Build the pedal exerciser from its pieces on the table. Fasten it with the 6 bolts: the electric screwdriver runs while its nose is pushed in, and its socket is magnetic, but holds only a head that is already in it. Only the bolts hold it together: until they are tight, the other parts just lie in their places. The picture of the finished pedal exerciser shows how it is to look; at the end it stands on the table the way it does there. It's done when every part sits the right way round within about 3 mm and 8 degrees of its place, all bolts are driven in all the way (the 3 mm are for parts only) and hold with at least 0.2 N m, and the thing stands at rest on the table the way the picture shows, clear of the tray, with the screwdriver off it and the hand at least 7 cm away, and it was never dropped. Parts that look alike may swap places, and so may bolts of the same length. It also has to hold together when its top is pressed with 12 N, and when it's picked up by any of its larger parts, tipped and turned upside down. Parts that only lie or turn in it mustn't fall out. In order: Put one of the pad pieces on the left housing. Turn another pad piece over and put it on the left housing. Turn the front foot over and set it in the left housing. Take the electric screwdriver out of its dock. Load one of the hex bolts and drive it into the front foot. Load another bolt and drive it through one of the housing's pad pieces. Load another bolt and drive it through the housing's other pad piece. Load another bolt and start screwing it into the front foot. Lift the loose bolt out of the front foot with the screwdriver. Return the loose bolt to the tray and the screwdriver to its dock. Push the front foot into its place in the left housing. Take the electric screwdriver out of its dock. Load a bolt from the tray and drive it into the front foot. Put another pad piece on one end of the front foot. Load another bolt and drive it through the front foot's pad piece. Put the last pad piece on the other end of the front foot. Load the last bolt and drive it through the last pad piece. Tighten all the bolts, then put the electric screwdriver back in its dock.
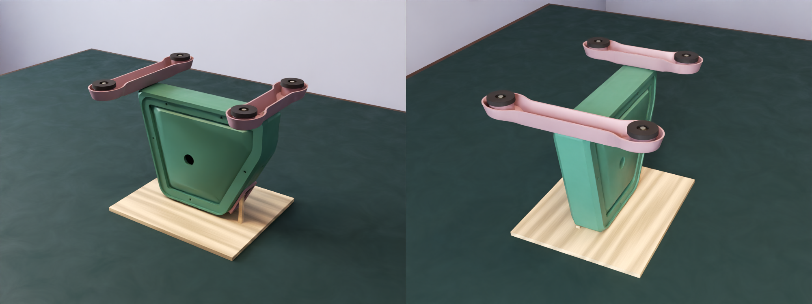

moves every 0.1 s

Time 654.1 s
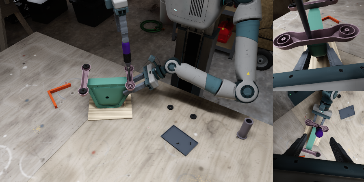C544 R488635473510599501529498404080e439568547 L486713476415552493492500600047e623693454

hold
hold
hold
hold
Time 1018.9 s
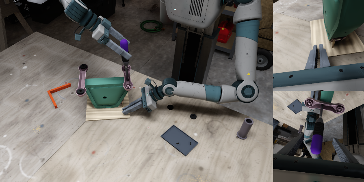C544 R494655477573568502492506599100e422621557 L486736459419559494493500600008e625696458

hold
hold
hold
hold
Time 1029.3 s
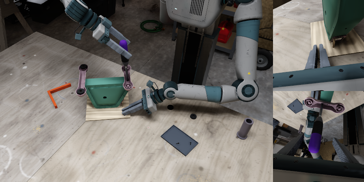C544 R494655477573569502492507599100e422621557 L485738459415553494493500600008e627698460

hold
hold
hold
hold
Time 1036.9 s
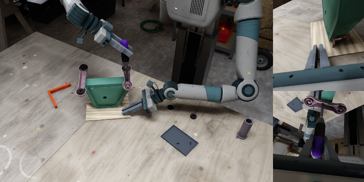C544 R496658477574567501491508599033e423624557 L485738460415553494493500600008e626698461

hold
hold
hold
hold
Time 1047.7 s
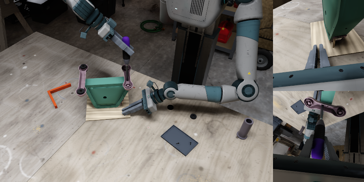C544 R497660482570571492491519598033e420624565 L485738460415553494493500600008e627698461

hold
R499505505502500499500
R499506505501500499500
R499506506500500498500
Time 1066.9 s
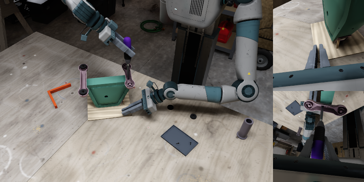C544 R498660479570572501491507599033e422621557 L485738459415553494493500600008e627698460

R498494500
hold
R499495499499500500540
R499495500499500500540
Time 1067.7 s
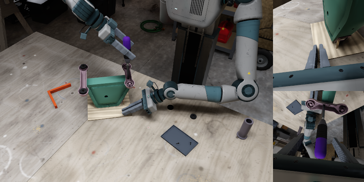C544 R498658479570572500491508599100e422621558 L485738460415553494493500600008e627698461

hold
hold
hold
hold
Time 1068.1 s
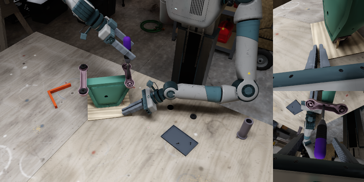C544 R498658479570572501491508599100e422621558 L485738460415553494493500600008e627698461

hold
hold
hold
hold
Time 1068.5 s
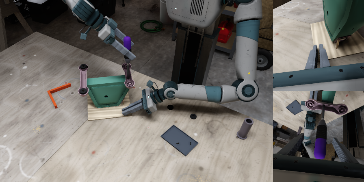C544 R498658479570572501491508599100e422621558 L485738460415553494493500600008e627698460

hold
hold
hold
hold
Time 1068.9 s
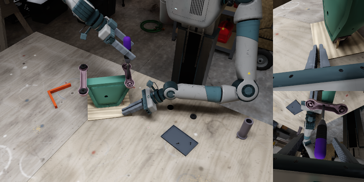C544 R498658479570572501491508599100e422621558 L485738460415553494493500600008e627698460

hold
hold
hold
hold
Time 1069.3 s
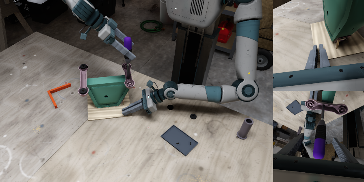C544 R498658479570572501491508599100e422621558 L485738460415553494493500600008e627698460

hold
hold
hold
hold
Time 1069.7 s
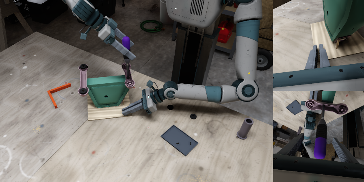C544 R498658479570572501491508599100e422621558 L485738460415553494493500600008e627698460

hold
hold
hold
hold
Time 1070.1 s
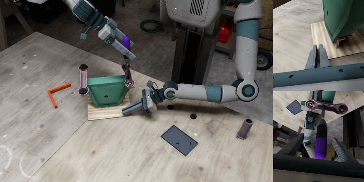C544 R498658479570572501491508599100e422621558 L485738460415553494493500600008e627698460

hold
hold
hold
hold
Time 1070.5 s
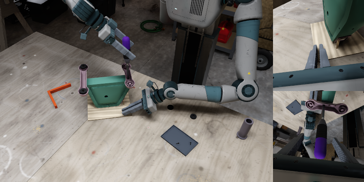C544 R498658479570572501491508599100e422621558 L485738460415553494493500600008e627698460

hold
hold
hold
hold
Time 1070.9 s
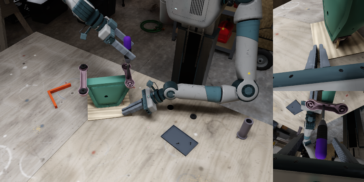C544 R498658479570572501491508599100e422621558 L485738460415553494493500600008e627698460

hold
hold
hold
hold
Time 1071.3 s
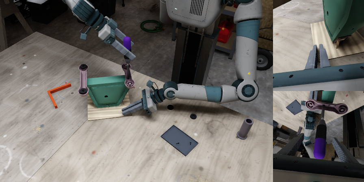C544 R498658479570572501491508599100e422621558 L485738460415553494493500600008e627698460

hold
hold
hold
hold
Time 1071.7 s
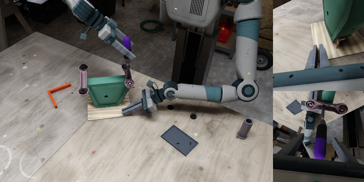C544 R498658479570572501491508599100e422621558 L485738460415553494493500600008e627698460

hold
hold
hold
hold
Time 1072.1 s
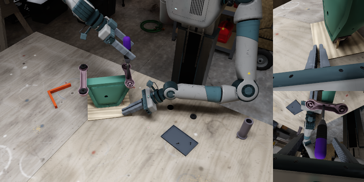C544 R498658479570572501491508599100e422621558 L485738460415553494493500600008e627698460

hold
hold
hold
hold
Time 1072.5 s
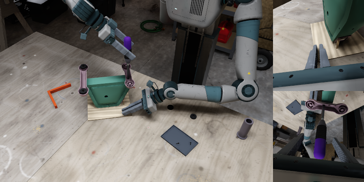C544 R498658479570572501491508599100e422621558 L485738460415553494493500600008e627698460

hold
hold
hold
hold
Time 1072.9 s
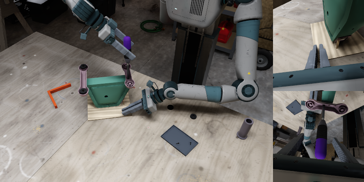C544 R498658479570572501491508599100e422621558 L485738460415553494493500600008e627698460

hold
hold
hold
hold
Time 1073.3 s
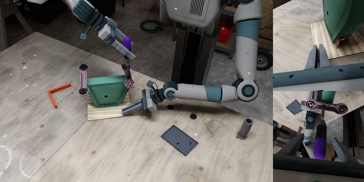C544 R498658479570572501491508599100e422621558 L485738460415553494493500600008e627698460

hold
hold
R499501499500501502510
R498501499500501506500
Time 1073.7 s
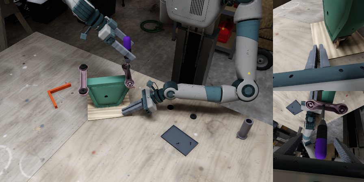C544 R498658479570572500491508599110e422621558 L485738460415553494493500600008e627698460

R496502500500503514500
R494502500500504523500
R491501501500506532500
R488501501500508540500
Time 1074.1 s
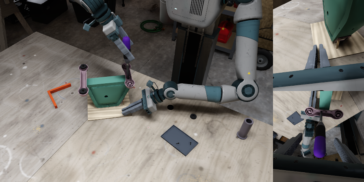C544 R496659480550587498494506600110e423614556 L485738460415553494493500600008e627698460

R486499501500512542500e516440475
R487498500500517540500
R488498500501524531500
R491498500501532521500
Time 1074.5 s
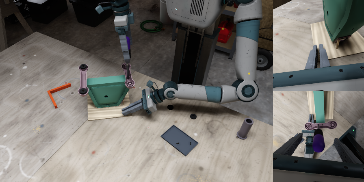C544 R493659480514599493507506600110e428596548 L485738460415553494493500600008e626698460

R494500500501540511500
R497501500501545504500
R498502500501549499500
R499502500501550496500e502491500
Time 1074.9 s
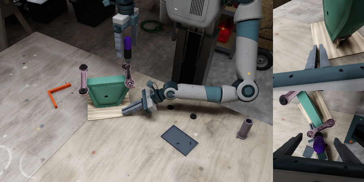C544 R492659480501600491556507583110e430591545 L485738460415553494493500600008e626698460

R499502500501551495500
R499503500501550495500
R500503500501550496500
R499503499501550496500
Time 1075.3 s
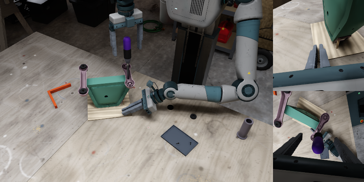C544 R492659481501600492588503548110e431589546 L485738460415553494493500600008e626698461

R499501499500551496500e502492501
R499501499500551496500
R499500499500551496500
R500500499501551496500
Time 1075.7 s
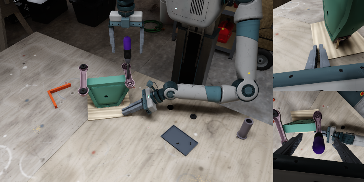C544 R492660480501600491599498488110e431586546 L485738460415553494493500600008e626698461

R500500499501550496500e503491500
R500500499501550496500
R499501499500548496500
R499501499500545496500
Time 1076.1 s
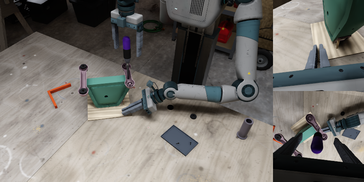C544 R492659480501600491579494439110e432584546 L485738460415553494493500600008e626698461

R498501499500537497500
R498501499501528497500e502494501
R499500499500518498500
hold
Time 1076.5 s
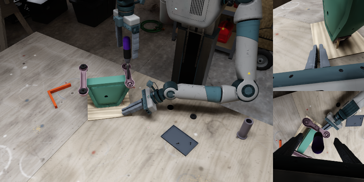C544 R492660480501600491557492418110e432582546 L485738460415553494493500600008e626698460

hold
R499501500
hold
hold
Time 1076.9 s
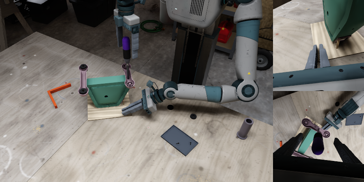C544 R492660480501600491555492417110e432582546 L485738460415553494493500600008e626698460

hold
hold
hold
hold
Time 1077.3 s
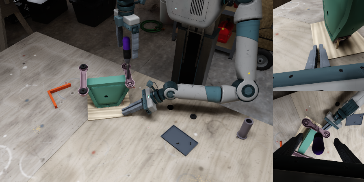C544 R492660480501600491555492417110e432582546 L485738460415553494493500600008e626698460

hold
hold
hold
hold
